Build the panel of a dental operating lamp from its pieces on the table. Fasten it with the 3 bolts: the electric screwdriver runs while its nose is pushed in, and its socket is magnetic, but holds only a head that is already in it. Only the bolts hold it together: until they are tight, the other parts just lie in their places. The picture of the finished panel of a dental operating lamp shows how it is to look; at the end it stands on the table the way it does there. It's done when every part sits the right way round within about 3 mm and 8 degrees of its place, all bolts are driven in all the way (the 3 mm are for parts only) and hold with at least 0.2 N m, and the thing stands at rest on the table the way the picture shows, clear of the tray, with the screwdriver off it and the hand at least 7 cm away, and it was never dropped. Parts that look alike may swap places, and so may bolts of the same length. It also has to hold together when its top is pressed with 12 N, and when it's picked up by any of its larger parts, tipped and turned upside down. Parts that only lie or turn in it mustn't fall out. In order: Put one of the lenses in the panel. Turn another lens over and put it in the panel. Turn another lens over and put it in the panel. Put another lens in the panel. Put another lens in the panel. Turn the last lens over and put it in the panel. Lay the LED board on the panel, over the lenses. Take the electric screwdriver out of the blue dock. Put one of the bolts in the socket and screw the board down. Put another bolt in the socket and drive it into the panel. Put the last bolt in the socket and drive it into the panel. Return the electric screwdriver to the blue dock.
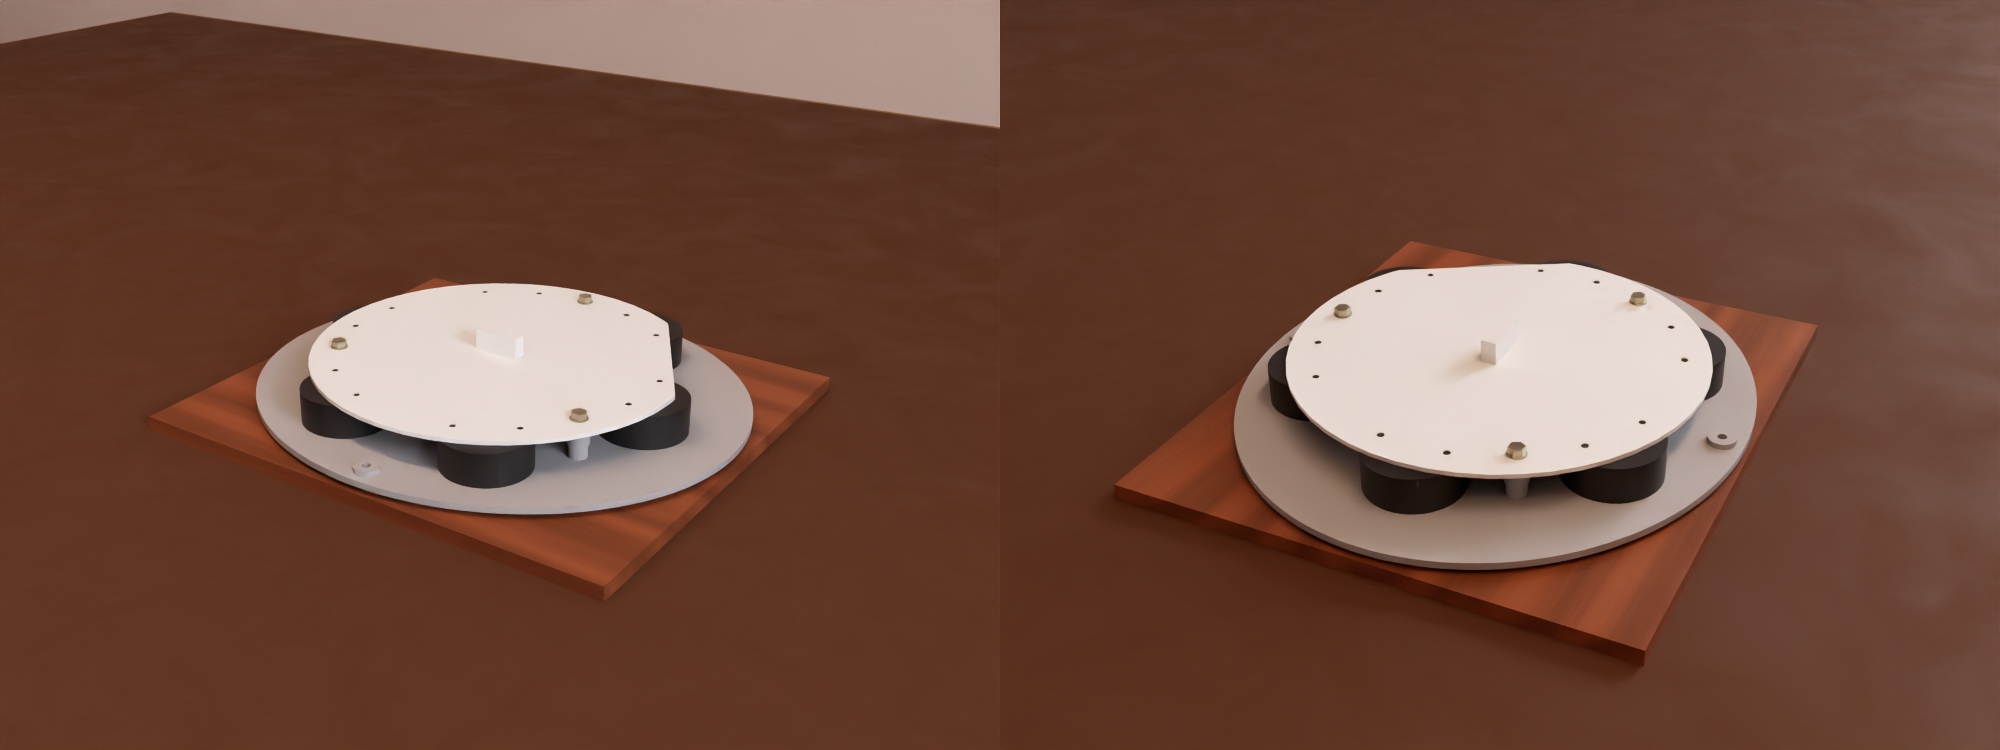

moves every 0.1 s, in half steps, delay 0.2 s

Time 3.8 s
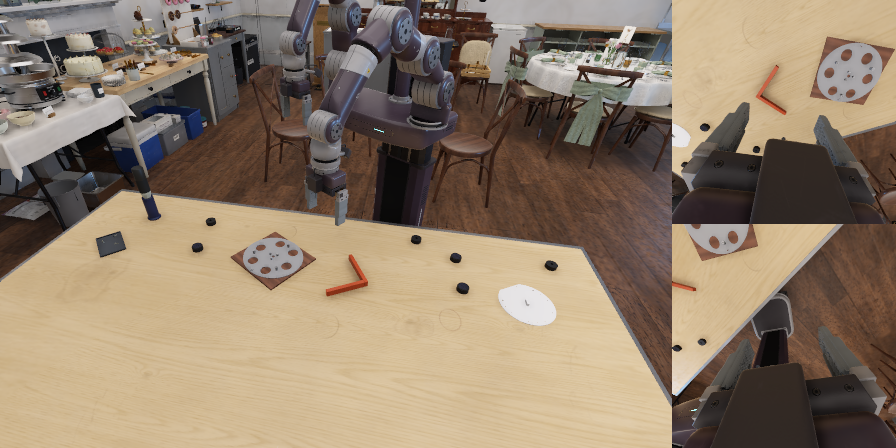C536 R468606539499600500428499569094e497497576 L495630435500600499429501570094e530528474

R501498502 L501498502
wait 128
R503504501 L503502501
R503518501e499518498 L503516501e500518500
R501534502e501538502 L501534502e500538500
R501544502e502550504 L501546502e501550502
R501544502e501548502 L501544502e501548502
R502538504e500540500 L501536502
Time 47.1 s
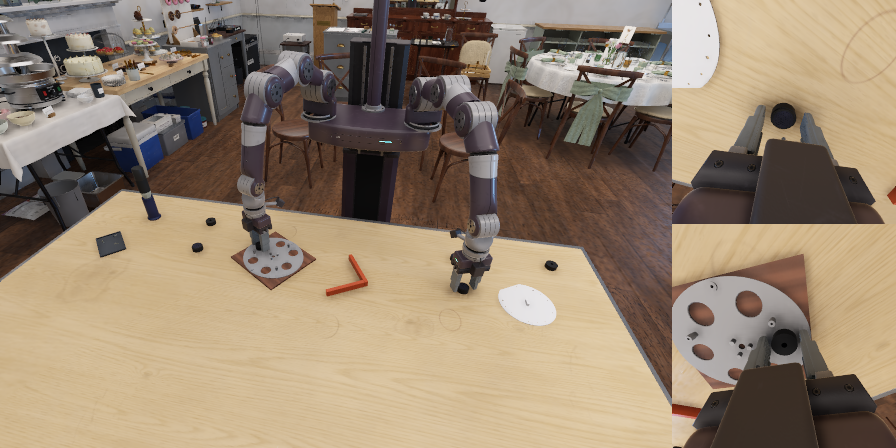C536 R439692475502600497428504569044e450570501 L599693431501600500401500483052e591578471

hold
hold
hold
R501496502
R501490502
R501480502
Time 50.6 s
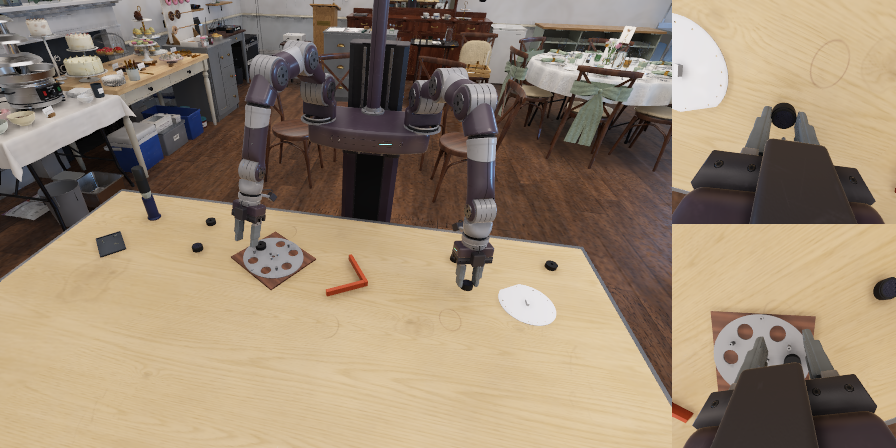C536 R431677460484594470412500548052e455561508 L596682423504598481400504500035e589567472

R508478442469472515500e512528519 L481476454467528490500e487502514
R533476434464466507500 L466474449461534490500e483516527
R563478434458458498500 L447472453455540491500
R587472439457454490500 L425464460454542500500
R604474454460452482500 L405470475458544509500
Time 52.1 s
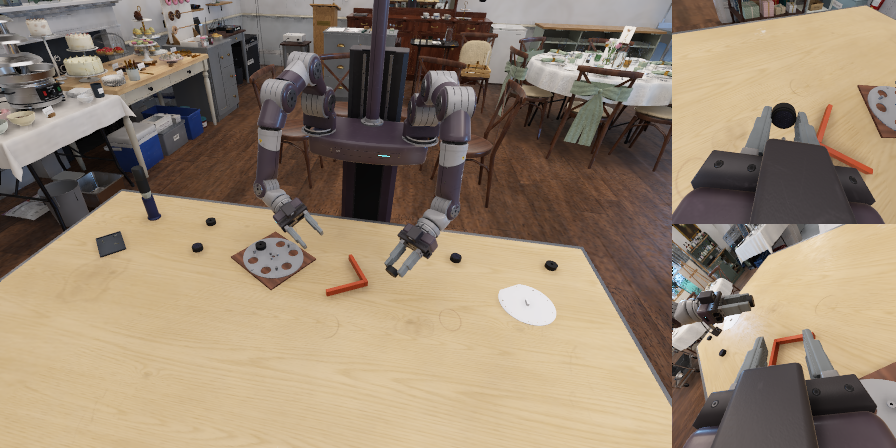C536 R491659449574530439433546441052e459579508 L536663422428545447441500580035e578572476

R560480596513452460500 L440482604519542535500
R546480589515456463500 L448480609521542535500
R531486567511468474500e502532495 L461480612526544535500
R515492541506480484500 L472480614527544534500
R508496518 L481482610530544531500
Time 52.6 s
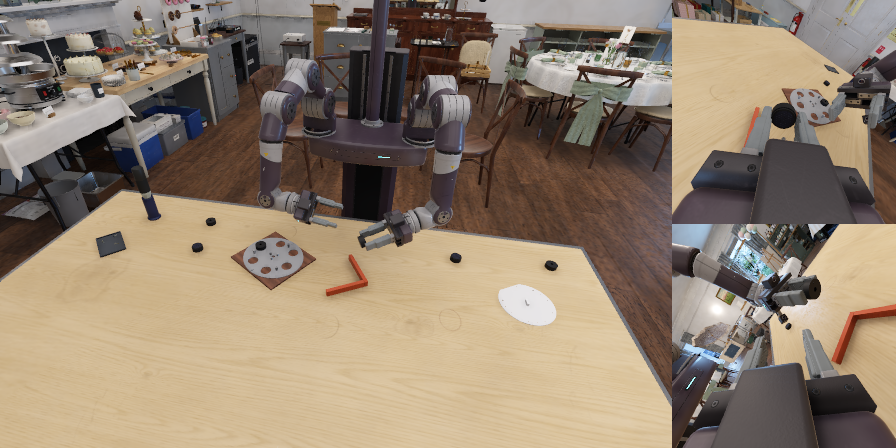C536 R507654472597505476479569430052e459587506 L519658449404524484477473593035e576578475

L489482598529540527500e489540500
L495488570521530519500
L498492542513518510500
L500496520506508504500
hold
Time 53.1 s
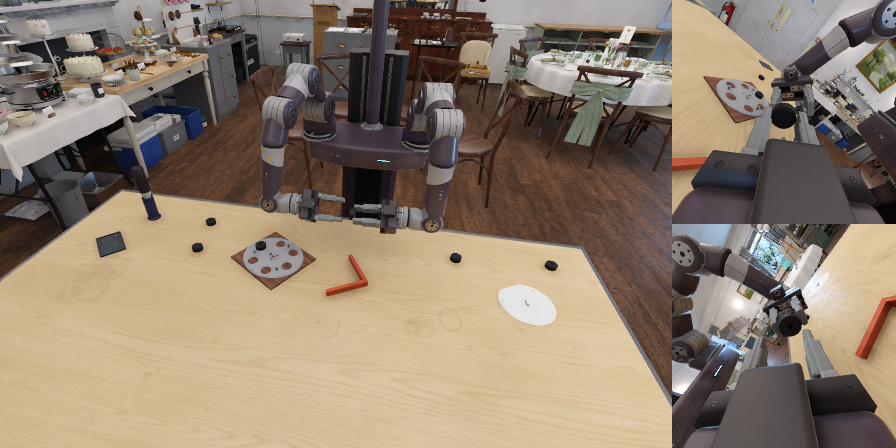C536 R508653475598501482486571431052e459588507 L516653472402501518515451586035e574586475

L501500502
hold
hold
hold
hold
hold
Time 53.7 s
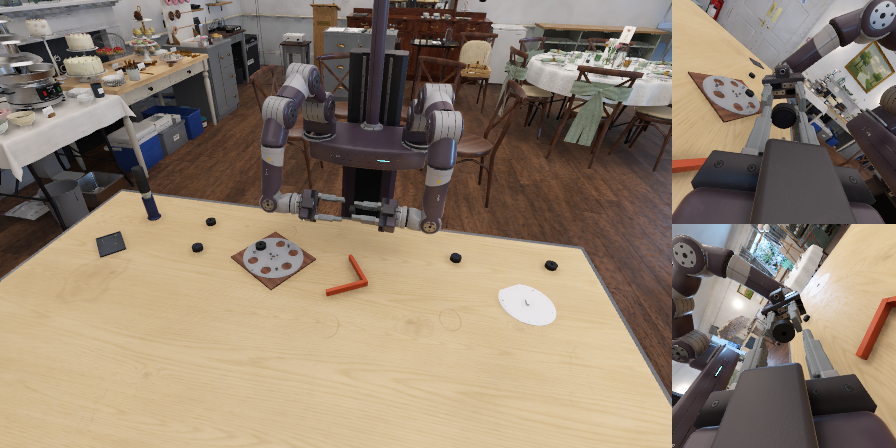C536 R508654475598501482486571431052e459588507 L516653473402500520517449585035e574586475

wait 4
R504498500497500499500 L501498502503500501500
R511498500496500500500 L501498502508500499500
R518498497492500501500 L501498502510500498500
R524496496490500502500 L501498502510500498500
R524498496492500501500 L501498502506500500500
R519500499496500502500
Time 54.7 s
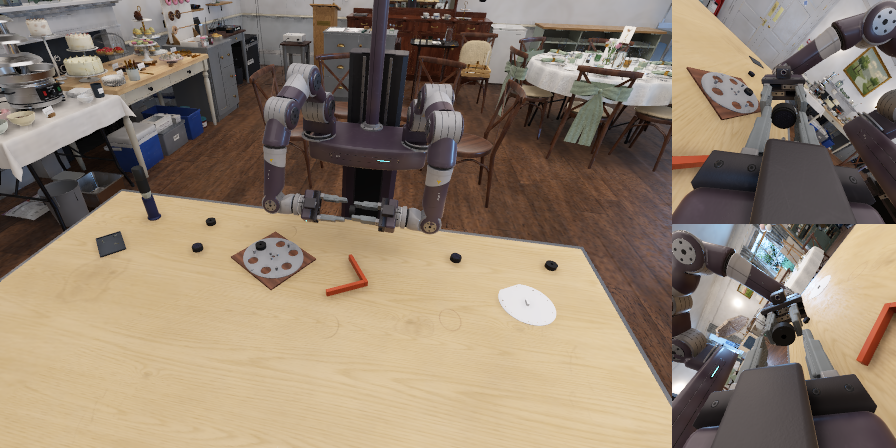C536 R512653474598500482486567427052e462589506 L516653473402500520517444581035e574586475

R513500499
R507498501
hold
R501498502
R501498502500500500475
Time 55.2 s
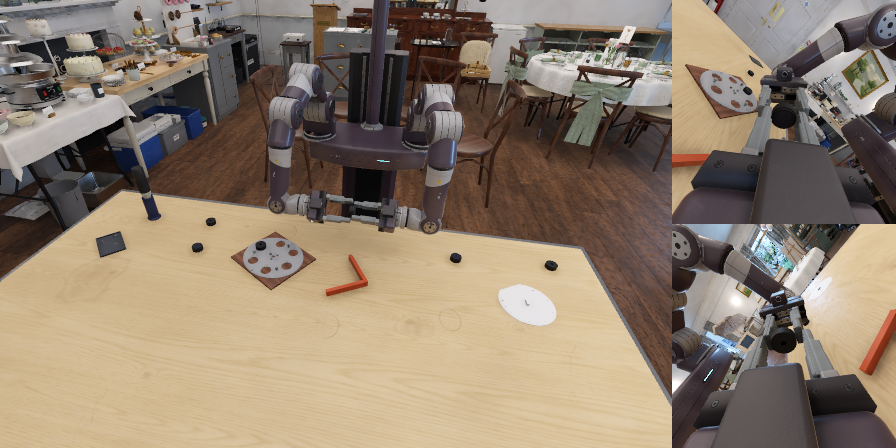C536 R515654474598500482486566426052e464588505 L516653473402500520517443580035e574586475

hold
hold
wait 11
L499498503500500500514
L499498503500500500513
hold
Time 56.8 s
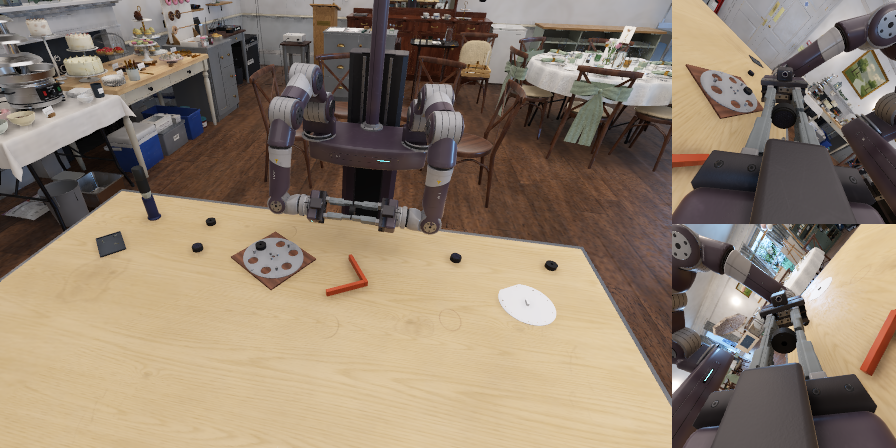C536 R515653474598500482486566426035e464588505 L516653473402500520517443580035e574586475

hold
L503500501
L512500497
R498498501 L526500489499498498504
R490500498499502503500 L536506467492488492500
R476502490499506507500 L540512440485474485500
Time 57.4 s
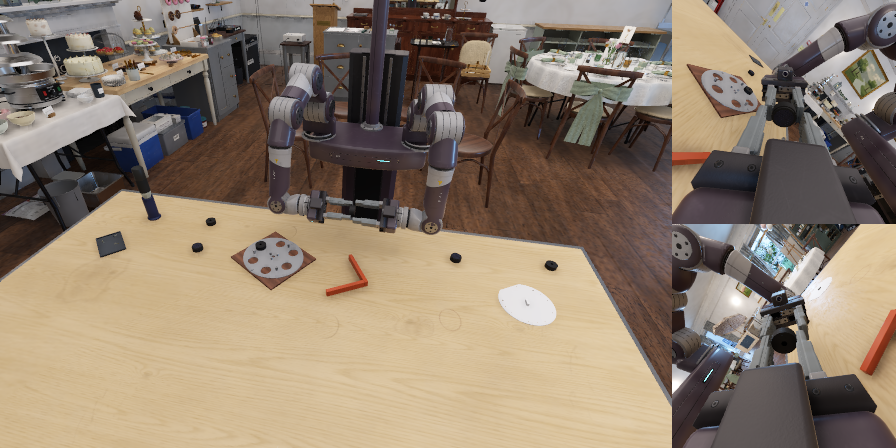C536 R514653474598500482486566426035e464588505 L518654472402500520516443581052e576586474

R466508466498516516500 L539518416479460476500
R459516435496526528500 L538524399476452469500
R456522412496536536500 L545526392476448464500
R450524402497542540500 L556526392479446461500
R441526401501546543500 L571526401485446459500
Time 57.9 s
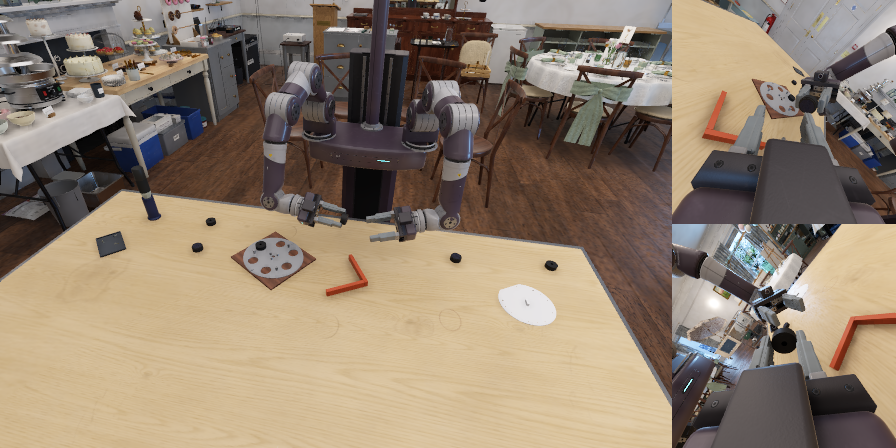C536 R507656463594514468467561428035e461586506 L527658452403519488481457588052e583582476

R432526405503548542500 L584524410489448459500
R422526413506550541500 L598524424495450458500
R413526422510550539500 L607524435499450457500
R404526432514552539500 L612524451506452458500
R398526443520554537500 L617524468512452460500
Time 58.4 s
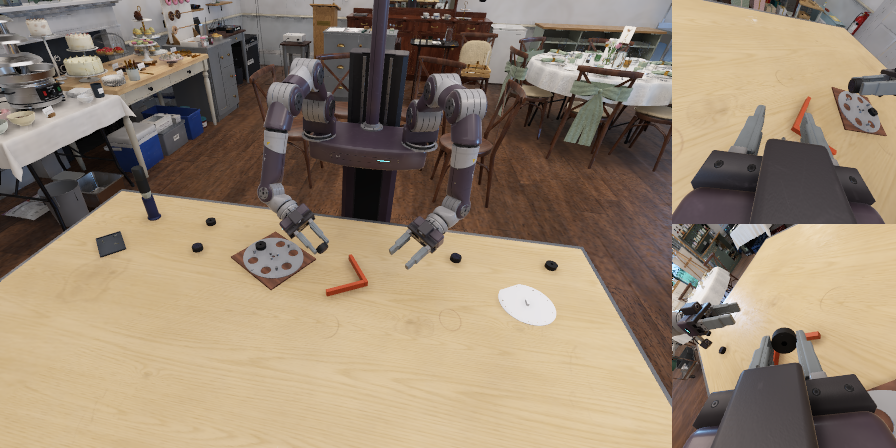C536 R488665436559547434420539455035e464578507 L552666427435549442429485568052e587572481

R397526461525554533500 L620524486516452461500
R398528480530556529500 L621526503523454462500
R405528501534556525500 L619526524530454468500
R417528520538556519500 L614526543534454473500
R440526534540550512500 L597526559537458480500
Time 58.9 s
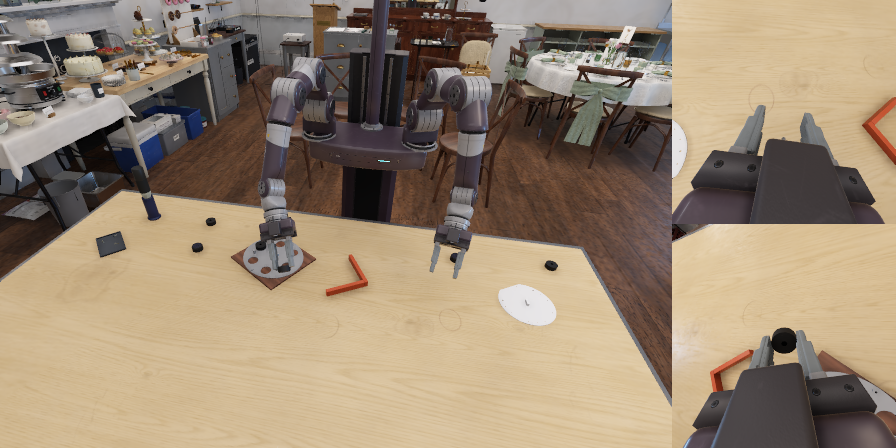C536 R461672427509573432402518506035e467575506 L583673424481574435406504533052e590565485

R464524539538542503500 L574524567537462489500
R479522542535536500500 L557520567536466493500
R492520542533530497500 L539518566534470499500
R506518545529526492500 L521516565532474504500
R517520549528524490500 L514516564528476505500
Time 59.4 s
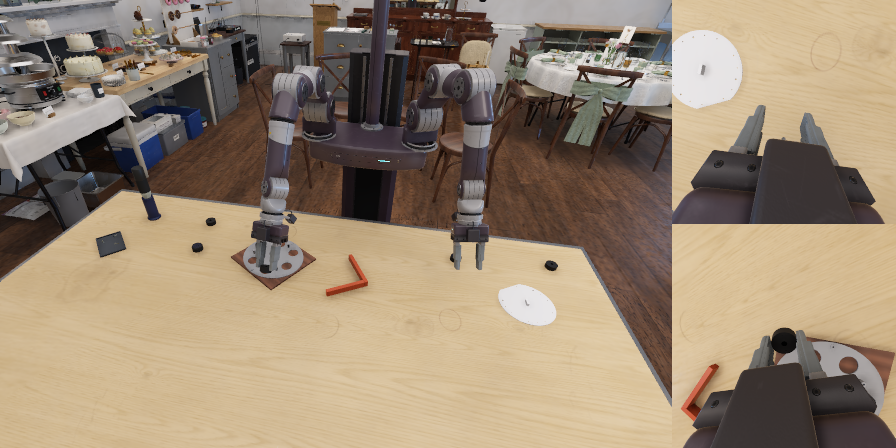C536 R451678435486589457409506542035e469570499 L601679438505590457400508505052e592562488

R521518545528522488500 L513516566529476507500
R538520554535524481500 L507520584535470511500
R554520560539524475500 L500524593541466515500
R548516547530518479500 L497518575533472512500
R534508529518510486500 L497510549521482509500
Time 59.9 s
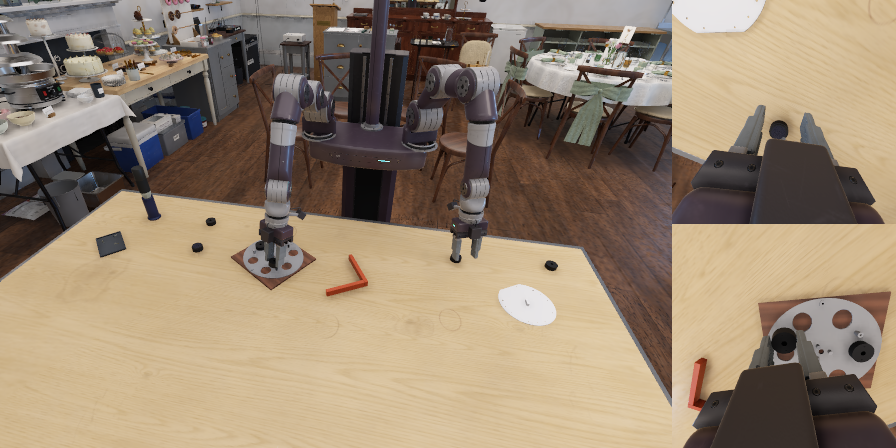C536 R457683447491599487422501562035e470570495 L604684457505599486402502482052e594561488

R517502515509504492500 L498502525510492504500
hold
L499498503502500499500
hold
hold
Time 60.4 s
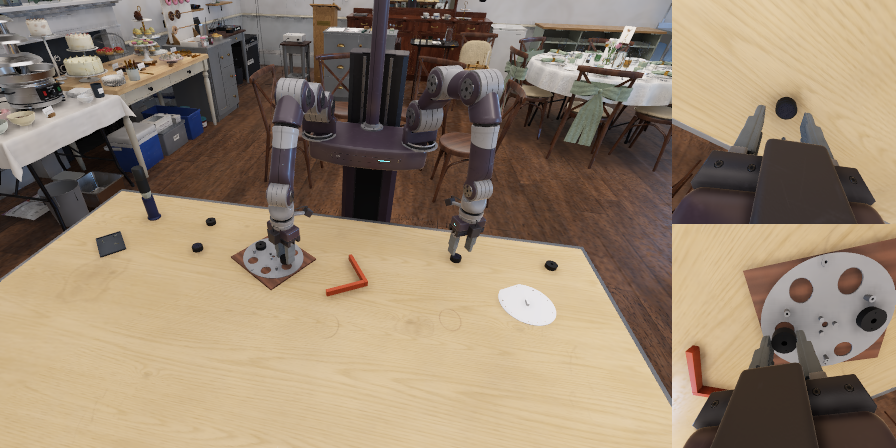C536 R463685452500600500426500567035e471572493 L604686465500600500404500471052e597563488

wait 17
R499500503
R499504503496502502500
R501508502494504500500
R501514502491504499500
R499518503489504500500
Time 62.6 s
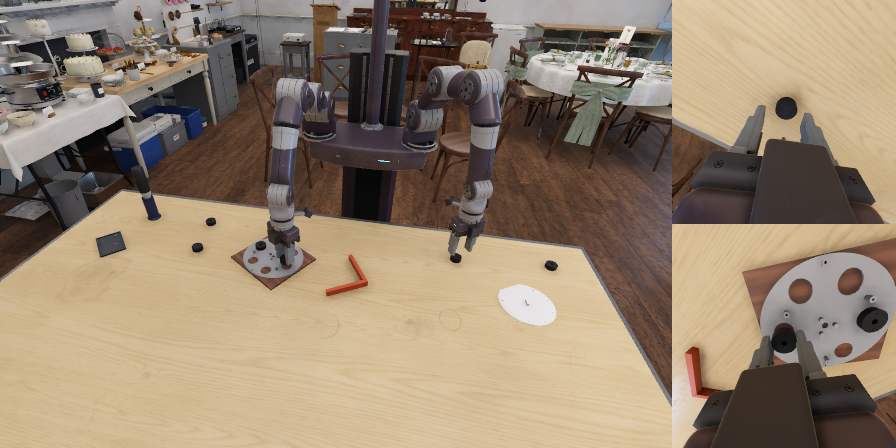C536 R463686452499600498427501568035e471572493 L604686465500600500404500471052e597563488

R500518504489504500500
R500512504491502499500
R499506503
R501504502
R501504502
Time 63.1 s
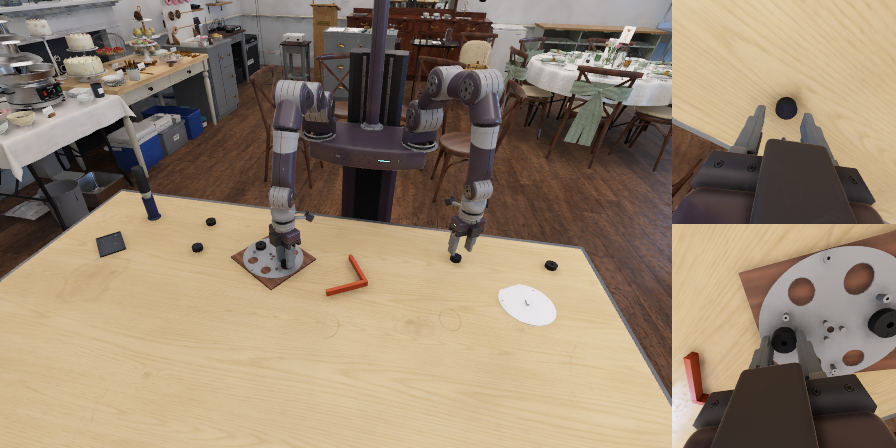C536 R463690453500600490429506570035e471573493 L604686465500600500404500471052e597563488

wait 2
R500502504
hold
R500502504502500499500
R500502504506500500500
R500504504512500497500
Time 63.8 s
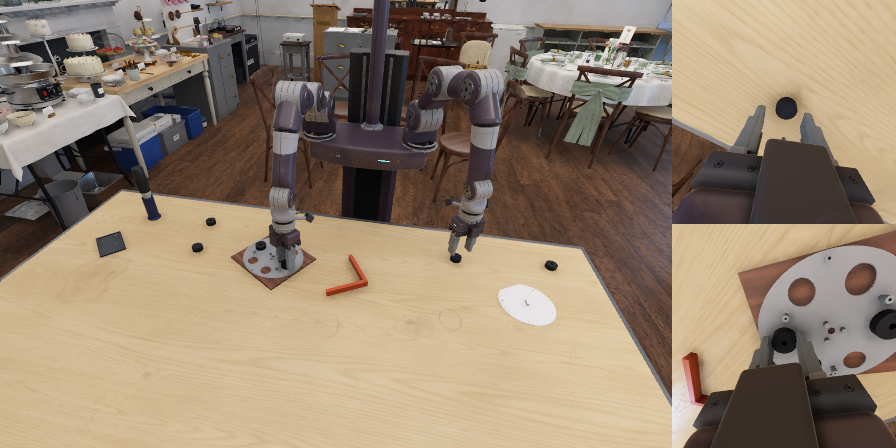C536 R463691453500599490429507570035e470574493 L604686465500600500404500471052e597563488

R502504504514500498500
R501502502514500496500
R499502503
hold
R499502503
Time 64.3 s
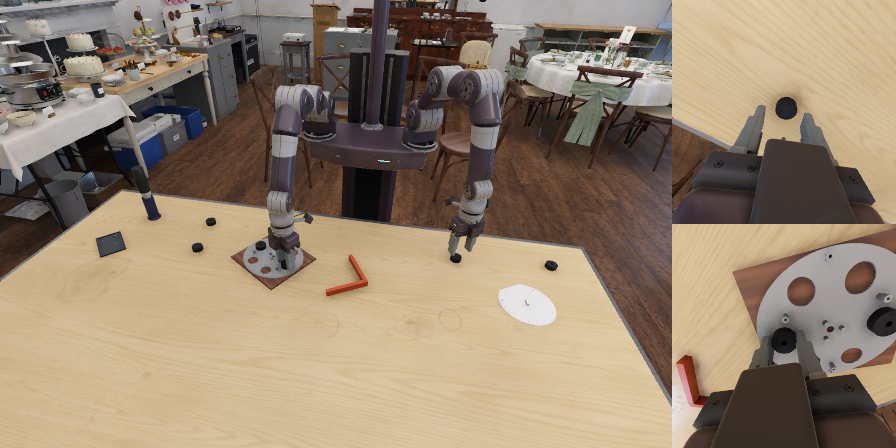C536 R463691453502600500429501570035e470577492 L604686465500600500404500471052e597563488

hold
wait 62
R499502503501500502514
R499502503501500502509
hold
hold
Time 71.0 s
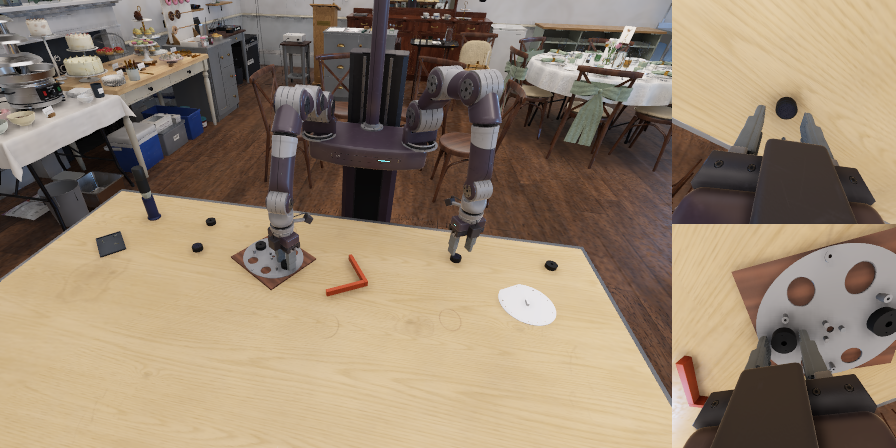C536 R463692453501600501429500570047e470577492 L604686465500600500404500471052e597563488

L499498503
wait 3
R499494503
R499484503
R499472503
R499456503
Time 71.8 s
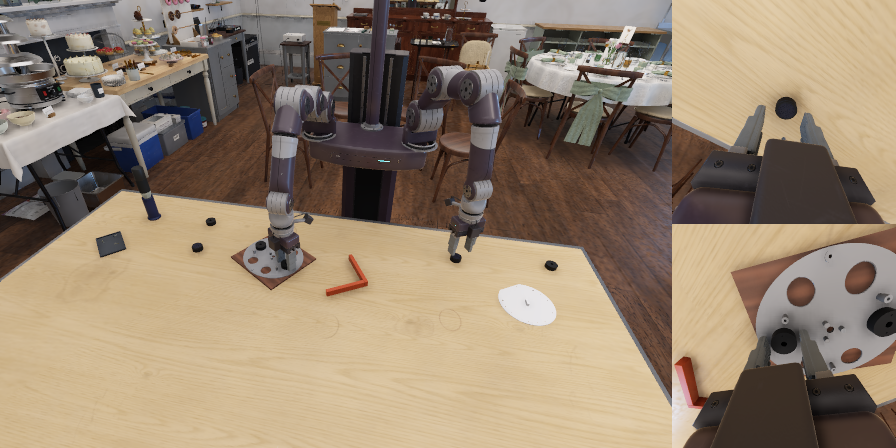C536 R463691453501600501429500570044e470576492 L604686465500600500404500471052e597563488

R499448503
R500456500
R501474502
R500488500
hold
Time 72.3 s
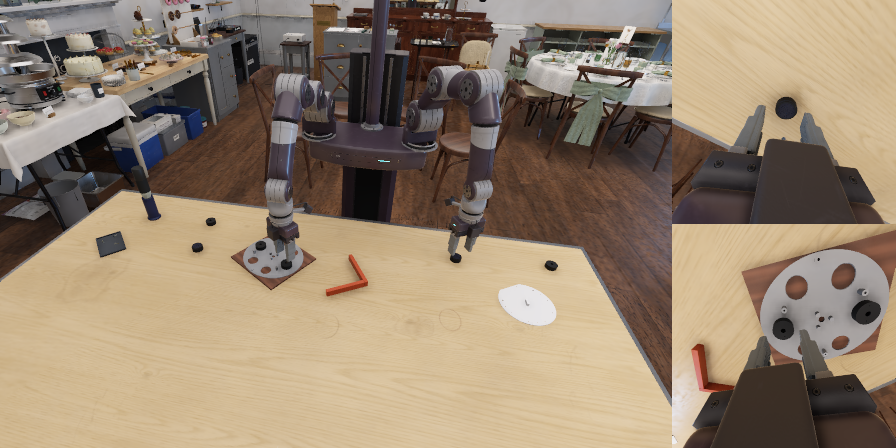C536 R463681453501600500429500570044e471568495 L604686465500600500404500471052e597563488

hold
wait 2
R499496503 L499496503
R499488503 L499488503
R499474503e499476498 L499474503e499478503
R499458503e498460496 L501458502e500462500
